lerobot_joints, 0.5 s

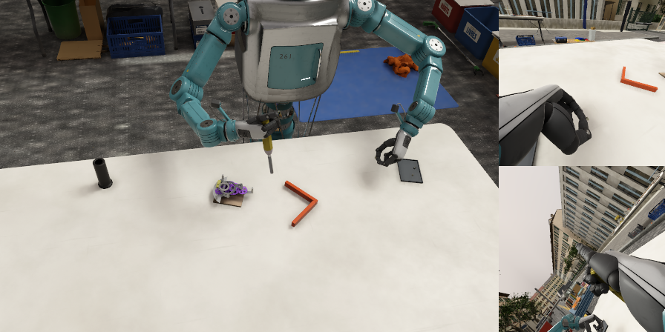R joints 41 38 -21 85 143 -57 11, 533 -165 1087, -35 91 24, 94 33 11, 0, tips 68 94 80, 22 44 73, 5 38 64. L joints 61 58 -71 93 95 -37 27, 524 211 823, -23 -62 -75, -97 15 18, 0, tips 18 -39 106, 19 -51 108, 6 -45 63. Torso joints 261. Base. Camera 1457 -476 1876, -67 16 -72, 20 98 4
{"right_j1.pos": 41.5, "right_j2.pos": 38.0, "right_j3.pos": -21.1, "right_j4.pos": 85.1, "right_j5.pos": 143.1, "right_j6.pos": -57.1, "right_j7.pos": 10.6, "right_grip.pos": 0, "right_thumb_x.pos": 67.6, "right_thumb_y.pos": 94.2, "right_thumb_z.pos": 79.9, "right_index_x.pos": 21.6, "right_index_y.pos": 43.5, "right_index_z.pos": 73.4, "right_middle_x.pos": 4.5, "right_middle_y.pos": 37.7, "right_middle_z.pos": 64.4, "left_j1.pos": 60.8, "left_j2.pos": 58.3, "left_j3.pos": -70.6, "left_j4.pos": 92.5, "left_j5.pos": 95.3, "left_j6.pos": -36.8, "left_j7.pos": 26.7, "left_grip.pos": 0, "left_thumb_x.pos": 17.8, "left_thumb_y.pos": -39.5, "left_thumb_z.pos": 106.3, "left_index_x.pos": 19.5, "left_index_y.pos": -51.4, "left_index_z.pos": 108.2, "left_middle_x.pos": 6.0, "left_middle_y.pos": -45.0, "left_middle_z.pos": 63.3, "t1.pos": 261.0, "forward.pos": 0.0, "left.pos": 0.0, "turn_left.pos": 0.0}

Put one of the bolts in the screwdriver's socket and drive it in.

{"right_j1.pos": 32.3, "right_j2.pos": 23.5, "right_j3.pos": -17.5, "right_j4.pos": 88.4, "right_j5.pos": 142.0, "right_j6.pos": -53.7, "right_j7.pos": 4.1, "right_grip.pos": 0, "right_thumb_x.pos": 64.0, "right_thumb_y.pos": 96.1, "right_thumb_z.pos": 80.2, "right_index_x.pos": 22.3, "right_index_y.pos": 44.1, "right_index_z.pos": 67.8, "right_middle_x.pos": 4.9, "right_middle_y.pos": 38.4, "right_middle_z.pos": 58.1, "left_j1.pos": 56.1, "left_j2.pos": 43.3, "left_j3.pos": -66.2, "left_j4.pos": 81.9, "left_j5.pos": 109.4, "left_j6.pos": -37.4, "left_j7.pos": 21.3, "left_grip.pos": 0, "left_thumb_x.pos": 20.7, "left_thumb_y.pos": -58.3, "left_thumb_z.pos": 93.3, "left_index_x.pos": 23.1, "left_index_y.pos": -32.8, "left_index_z.pos": 93.0, "left_middle_x.pos": 6.0, "left_middle_y.pos": -45.0, "left_middle_z.pos": 62.3, "t1.pos": 260.5, "forward.pos": 0.0, "left.pos": 0.0, "turn_left.pos": 0.0}
